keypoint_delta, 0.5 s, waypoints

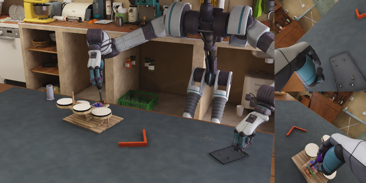R -203 584 1623, 12 99 4, -20 6 -98, 25, tips 21 36 153, 33 81 154, 9 82 153. L 444 716 1159, 0 100 0, 78 0 63, 0, tips 24 -44 134, 27 -72 136, 9 -54 93. Base. Camera 1547, 0 37 93, 100 0 0

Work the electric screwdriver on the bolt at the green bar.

R483509499529493486529495517t502527490i499489497m500486494 L500500500t500500500i500500500m500500500 B500500500
